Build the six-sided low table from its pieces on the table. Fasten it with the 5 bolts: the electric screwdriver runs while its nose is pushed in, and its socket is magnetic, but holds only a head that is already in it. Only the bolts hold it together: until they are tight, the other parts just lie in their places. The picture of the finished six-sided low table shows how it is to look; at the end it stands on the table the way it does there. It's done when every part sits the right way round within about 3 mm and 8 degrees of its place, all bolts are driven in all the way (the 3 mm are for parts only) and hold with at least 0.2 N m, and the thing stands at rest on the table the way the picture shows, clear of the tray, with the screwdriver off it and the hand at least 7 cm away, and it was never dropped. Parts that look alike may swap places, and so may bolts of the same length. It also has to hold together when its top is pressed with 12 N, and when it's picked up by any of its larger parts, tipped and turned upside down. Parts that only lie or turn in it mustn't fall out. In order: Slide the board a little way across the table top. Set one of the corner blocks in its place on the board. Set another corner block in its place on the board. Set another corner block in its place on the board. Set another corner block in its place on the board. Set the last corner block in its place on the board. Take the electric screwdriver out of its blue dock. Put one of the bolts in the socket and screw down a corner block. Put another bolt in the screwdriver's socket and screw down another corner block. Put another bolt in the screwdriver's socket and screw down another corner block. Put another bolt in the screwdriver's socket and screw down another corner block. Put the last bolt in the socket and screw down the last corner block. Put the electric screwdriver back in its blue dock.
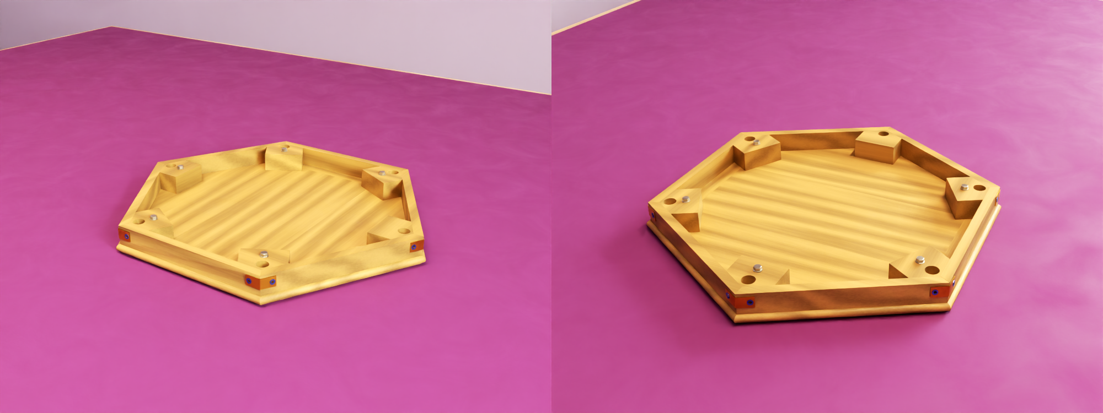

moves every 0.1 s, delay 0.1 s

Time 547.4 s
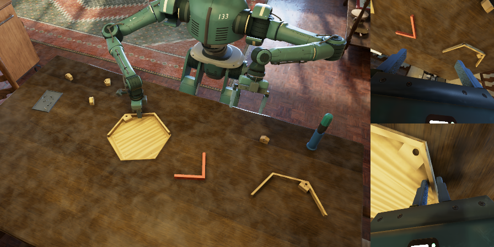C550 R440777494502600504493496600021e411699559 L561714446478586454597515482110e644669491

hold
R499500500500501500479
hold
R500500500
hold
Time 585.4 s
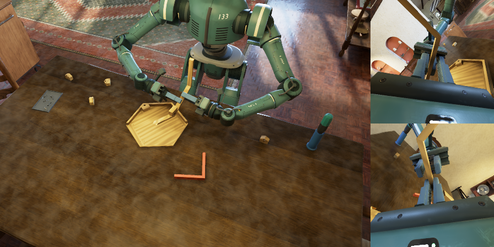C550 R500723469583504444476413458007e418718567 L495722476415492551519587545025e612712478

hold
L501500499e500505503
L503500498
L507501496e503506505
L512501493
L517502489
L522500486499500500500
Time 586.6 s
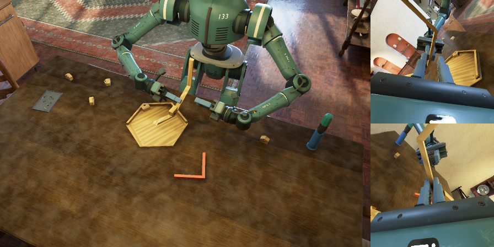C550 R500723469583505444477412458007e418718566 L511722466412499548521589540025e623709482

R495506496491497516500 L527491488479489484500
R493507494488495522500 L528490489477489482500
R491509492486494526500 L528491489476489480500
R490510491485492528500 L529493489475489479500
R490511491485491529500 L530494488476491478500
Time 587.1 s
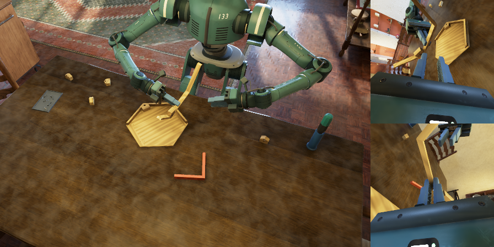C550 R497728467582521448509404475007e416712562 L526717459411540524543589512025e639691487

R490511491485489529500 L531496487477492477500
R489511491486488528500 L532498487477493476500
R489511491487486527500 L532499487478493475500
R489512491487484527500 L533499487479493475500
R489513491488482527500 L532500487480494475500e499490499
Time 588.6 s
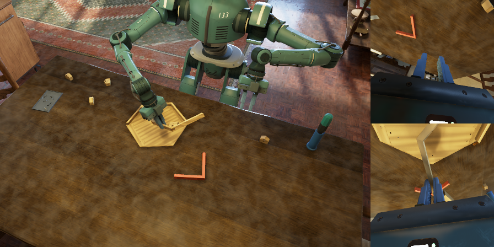C550 R475752454538591482560491580007e427693533 L561714446478586454597515482025e644677490

R488517493502472518500 L500500499
R488517493503472517500
R488519493503473516500
R490519493503477513500
R492519495503482510500
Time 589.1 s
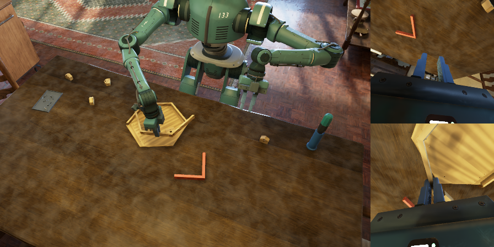C550 R467761450513599499515499599007e439691522 L561714446478586454597515482025e644677490

R495518497503488507500
R497515498502492505500
R499511499
R500507500
hold
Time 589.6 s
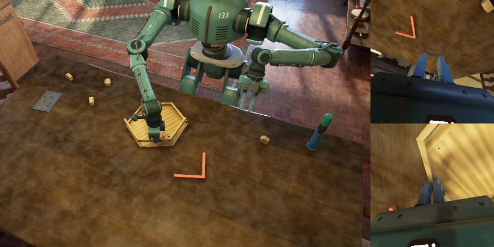C550 R464769448500600504494496600007e447694518 L561714446478586454597515482025e644677490

R500501500
hold
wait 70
R500501501
R501502501
R501504501
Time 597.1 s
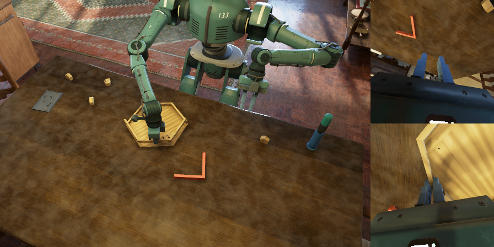C550 R464770448501600504495496600007e447694518 L561714446478586454597515482025e644677490

R501506501
R501507501
R501507501
R501505500
R502504501
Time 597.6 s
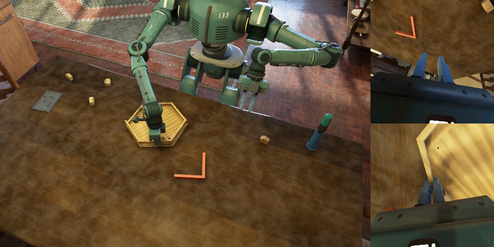C550 R464773449501600504495496600007e448696518 L561714446478586454597515482025e644677490

R503503501
R503502501
R503501501
hold
R502500501
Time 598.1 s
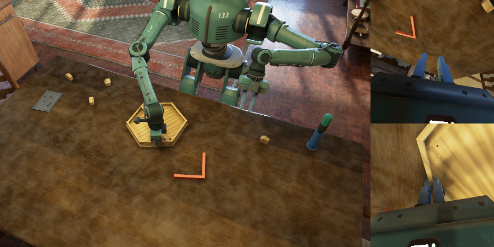C550 R465775449500600504495496600007e448696518 L561714446478586454597515482025e644677490

R502500501
R502500502
R502501502
R502502501499500499500
R501503501
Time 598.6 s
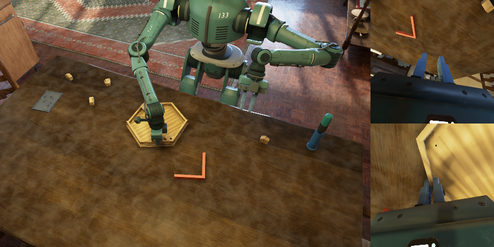C550 R466775449500600504494496600007e447697519 L561714446478586454597515482025e644677490

R501504501500501499500
R500505501500501499500
R500506501
R500506500498500500500
R500506500
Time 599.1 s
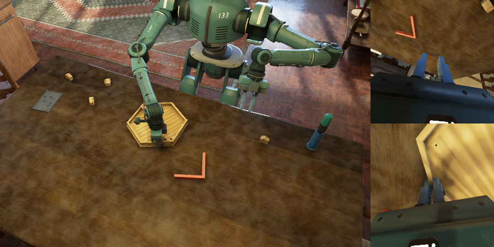C550 R466776450503600504494496600007e447698519 L561714446478586454597515482025e644677490

R500505500
R500504500
R500504501499501499500
hold
hold
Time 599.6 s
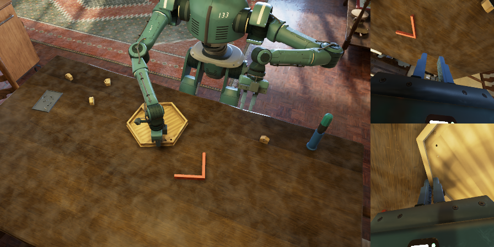C550 R466778450501600502494498600007e447698519 L561714446478586454597515482025e644677490

hold
hold
hold
hold
L500500500
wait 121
R500503500500500499517 L501502500501499500516
L503504501502497501500
R500503500 L508509502505492502500
L514513503508488503500
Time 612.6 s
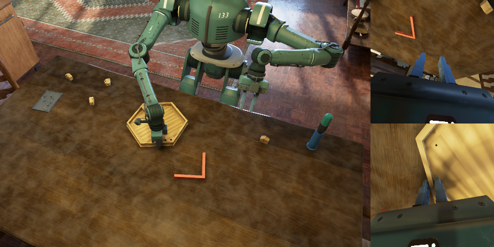C550 R466779450502600503494497600017e448699519 L562714446478587455597516484035e644677490

R500498500 L519519503511483504500
R499495500 L524525504513478505500
R499489500 L527530506515474505500
R500484500 L529533507515473504500
R500477501499500500500 L529537507515472503500
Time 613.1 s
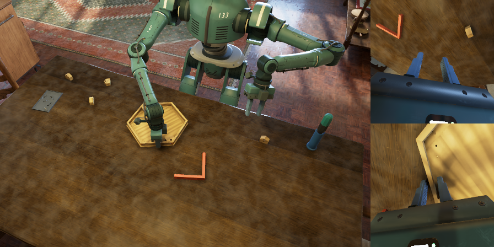C550 R466777450502600502494498600024e446698520 L573726448484593467595523520041e649678495

R497472504 L529540506514472502500
R493468510498498501500e475480510 L528542506514472500500
R490466515496497502500 L527543506513473499500
R486465520495496503500 L525543506511475499500
R483466524494495503500 L521540505509479499500
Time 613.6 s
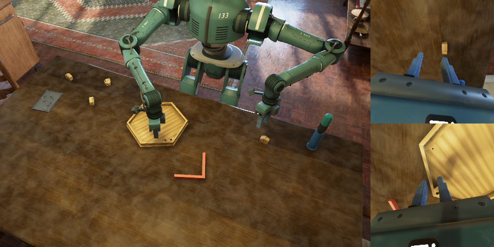C550 R464762453501600498492502600024e436689524 L588747453494599486571514569041e652680500

R480466528493495504500 L517537504507484498500
R480467530493495504500 L511530502505489498500
R479467531494494504500 L506521501503493499500
R479468531494494504500 L502512501
R478470531493494505500 L501506501
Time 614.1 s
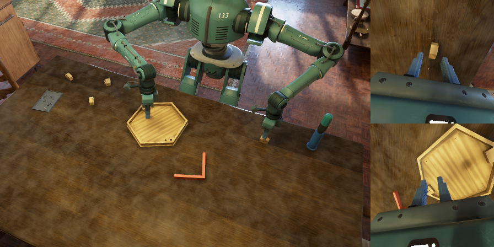C550 R454744467495599486482513598024e418680540 L596765455499600497551503586041e651683499

R479471532493494505500e478484541 L500502500
R478471532493494506500
R477473533493494506500
R477475534493494506500
R477475534493494506500
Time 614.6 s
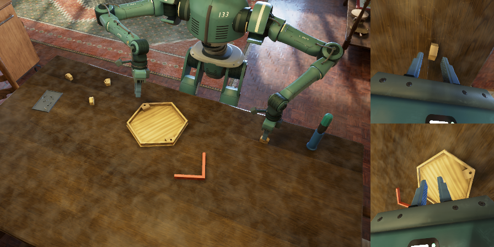C550 R442728483488595471470524592024e407673562 L597766455499600497550503586041e650683498

R479478531493494506500
R482483526494495505500
R486488520496496504500
R491492513498498503500
R496496507
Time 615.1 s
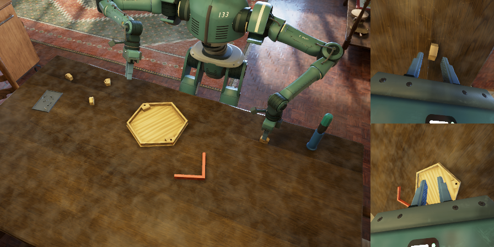C550 R432717497482589459459531586024e403672586 L596766455499600497550503586041e650683498

R498498502
R499500500500500500500
hold
hold
hold
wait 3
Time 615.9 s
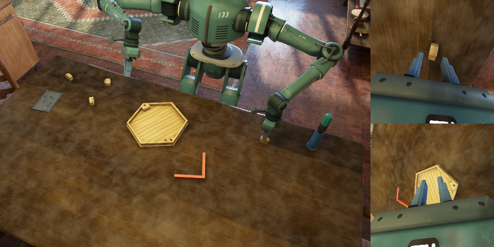C550 R431716499481589458458531585024e403672589 L596766455499600497550503586041e650683498

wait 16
L500503500
L500507500500500500491
L500513501
L500517501500501500500
L500518501
L500517500
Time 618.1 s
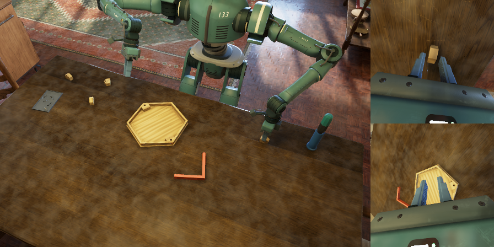C550 R431716499481589458458531585024e403672589 L597771456499600497551503586032e649685497

L500514500
L500510500
L500505500
hold
hold
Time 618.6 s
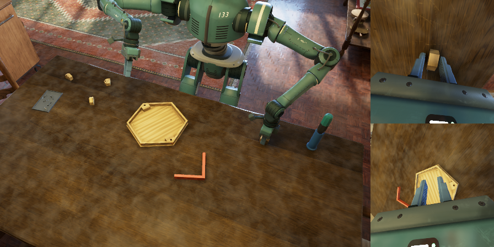C550 R431716499481589458458531585024e403672589 L596777456499600497551503586032e648687496

L500500500500500500468
hold
hold
hold
hold
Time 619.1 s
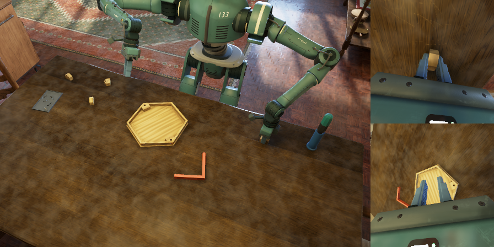C550 R431716499481589458458531585024e403672589 L596777456499600497551503586019e648687496

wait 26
R502499500500500499534 L500499500
R505497498499500497500 L500496500
R511495495499501494500 L500492500
R518493492499502490500 L500487500
R526491488498503485500 L499481500500501500500
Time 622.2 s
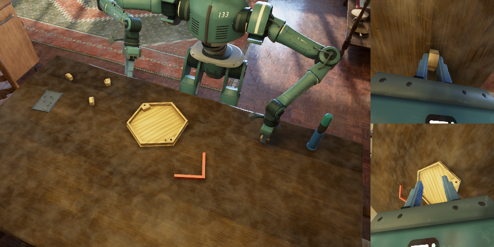C550 R434715498486590458461534585048e403672588 L596775456499600497551503586019e648686496

R533490485498504481500 L494476501500503502500
R540489483499505477500 L487473502499506504500
R543490482500505475500e501497479 L478473503499509506500
R544493481500505475500 L468473504498513508500
R544496481501505475500 L459474506497516511500
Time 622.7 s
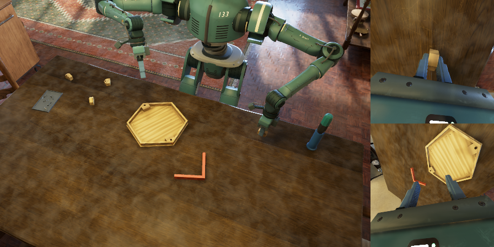C550 R454710490517588456483546587058e403671579 L590762456492600496559508580019e650683498

R544499481503505475500 L454476507496519513500
R543501481503504476500e504507477 L452476507495520513500
R540505482503503478500 L451476507494520513500
R534509484503502483500 L450477507493519513500
R528513485502502488500 L451479507492519513500
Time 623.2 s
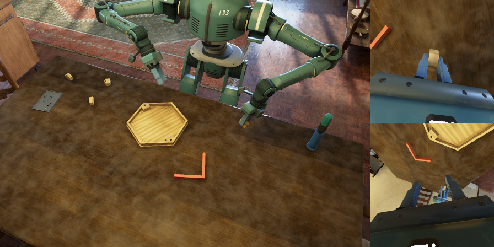C550 R477712480548577458509543590058e405674566 L565750459469595494579529554019e647682494

R522515486501501492500 L451479507491519513500
R517516488e505507484 L451479509490518513500
R512515491 L451480508489518513500e485506484
R508510493500500500500 L451481508489518513500
R505506495 L450480507487517514500
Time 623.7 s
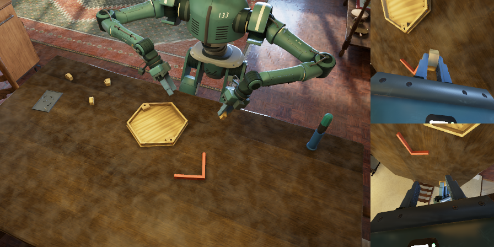C550 R487719474555573459514540590058e409679557 L541740462448585493582552523019e640687487

R503506498 L450483508486517513500
R501503499 L449483508485517513500
L449484508484516513500e473510483
L449485508483514514500
L453485507484513513500
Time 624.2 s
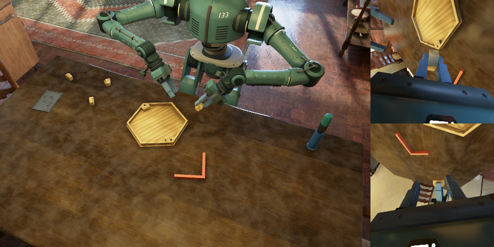C550 R488721473555573459514540591058e409680555 L510729466426567492567572479019e627691478

L461488506487511510500
L470492504489508508500
L480495503492505505500
L489497502495503503500
L495498501
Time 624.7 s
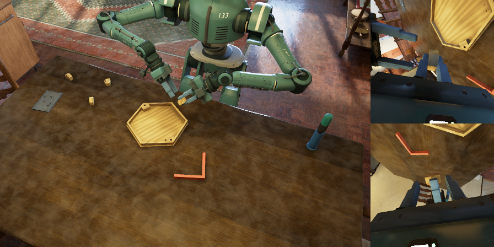C550 R488721473555573459514540590058e409680555 L493724468416553492551573455019e615696473

hold
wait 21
R501501499
R502504497500500500494
R504507495
R506510494
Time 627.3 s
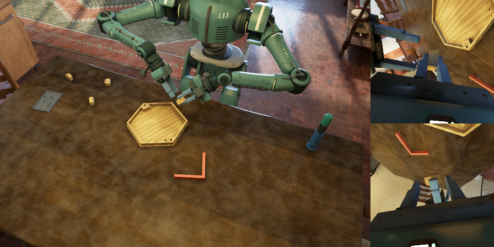C550 R488722473555573459514540590053e410680555 L492724468415553492550573454019e614696473

R507511493
R508511493
R506509494
R505508495
R503505497
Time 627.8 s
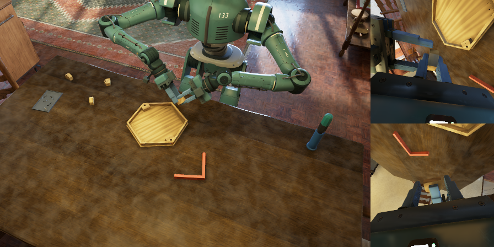C550 R492726469555573459514540591052e412683550 L492724468415553492550573454019e614696473

hold
hold
R500500500500501500460
R500500500500501500460
R500500500500500500460
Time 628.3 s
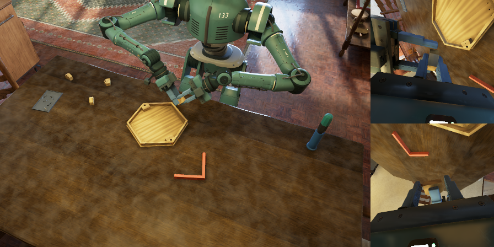C550 R493728468555573459514540590052e413684549 L492724468415553492550573454019e614696473

R500500500500500500490
R500500500500500500490
R500500500500500499490
hold
hold
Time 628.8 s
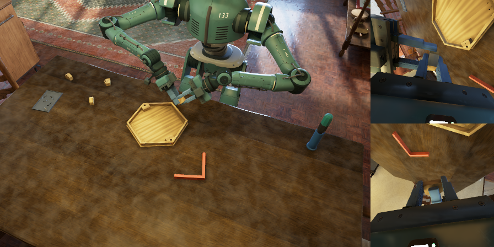C550 R493728468555573459515540590039e413684549 L492724468415553492550573454019e614696473

R500499500500500500500 L500500500500500501500
hold
hold
R500500500
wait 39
L500500500500500501518
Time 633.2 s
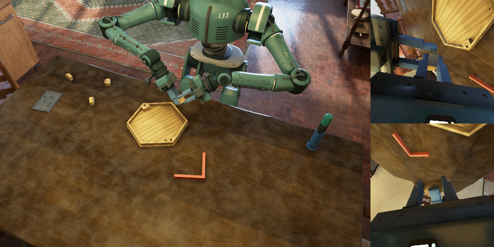C550 R493728468555573459515540590039e413684549 L492724468415552492550573454019e614697473

L500500500500500500500
hold
hold
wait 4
L501499500
L504497501
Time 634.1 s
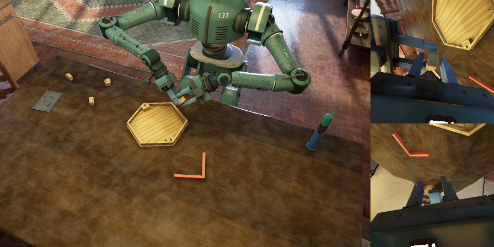C550 R493728468555573459515540590039e412684549 L492724468415552492550573454037e614697473

L508494501
L513491502
L517488502
L522485501
L526484501500499499500
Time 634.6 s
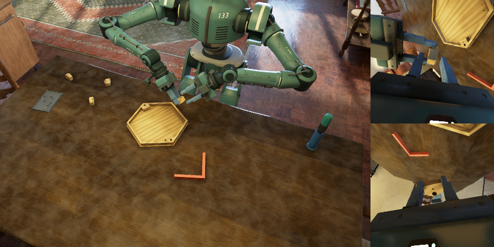C550 R493728468555573459515540590039e412684549 L499719469415552492550573454037e619694474

R500503502502499502500 L530485498499498496500
R500507504504499506500 L533485494498496493500
R500514506507499510500e507490486 L537486489498494490500e524477512
R500522509511498515500 L541489484497491487500
R500531513514497519500 L544492480497490484500
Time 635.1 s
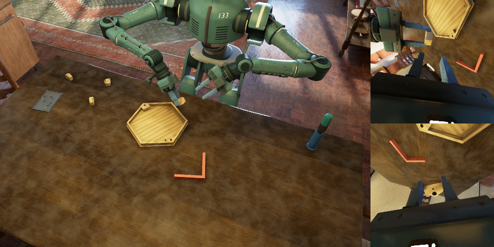C550 R492731470550579463511536593039e414682547 L514712467421559486559568455037e632685480

R499539515516497522500 L546495478496488482500
R498544515517497522500 L547498477496488482500
R499546514517497521500 L548501476495488482500
R499545512514497518500e528507472 L548505476495488482500
R498543510511497514500 L547508477496488482500
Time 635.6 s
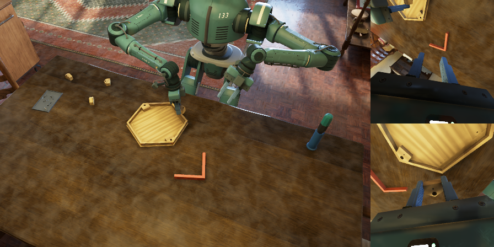C550 R491753479515599493496507600039e425681531 L541710455449579466585540467037e641677486

R498536507508498510500 L541508480496489484500
R499529505505499506500 L534508484496491487500
R500519503503500503500 L525507488497493490500
R500512501501500501500 L517505492499495493500
R500505500 L508503496
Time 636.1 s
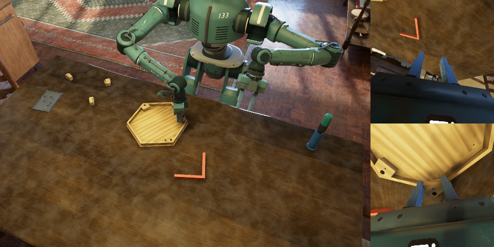C550 R490769482502600505494495600039e434687524 L560714446475586455597517481037e644676490

R500502500 L503501498499499498500
hold
L500500500500500500500
L500500500
hold
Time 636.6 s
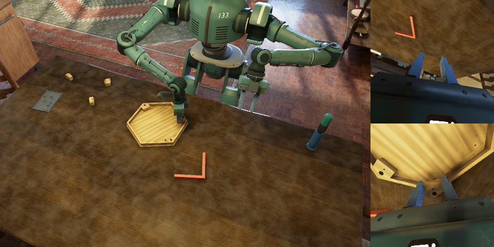C550 R489770482502600504493496600039e435688524 L561714446478586454597515482037e644676490

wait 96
R500501500
R500503501
R500505501
R501508502
R501510502
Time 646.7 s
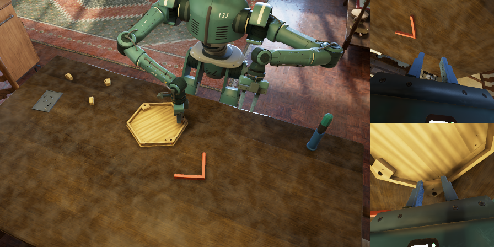C550 R490771482502600504493496600039e435688524 L561714446478586454597515482037e644676490

R500511501
R500509499
R501507500
R502504500e503499498
R502503500
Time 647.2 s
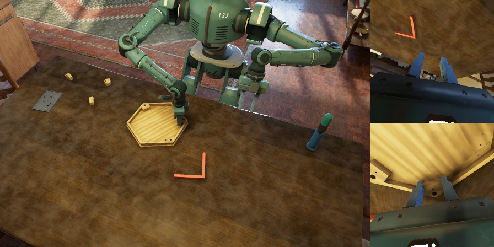C550 R490775483502600504493496600039e436691524 L561714446478586454597515482037e644676490

R501502500
R501503501
R501503501
R501503500
R501503500
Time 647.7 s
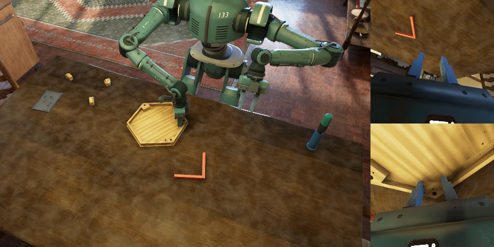C550 R490777483502600504494496600039e436691524 L561714446478586454597515482037e644676490

hold
R500502501
hold
hold
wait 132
R500501500500500500514
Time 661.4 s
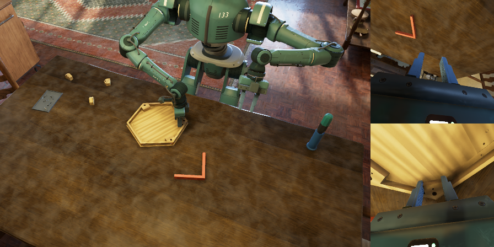C550 R490777483502600504494496600039e437691524 L561714446478586454597515482037e644676490

R500501500500500500508
R500501500
R500500500
hold
hold
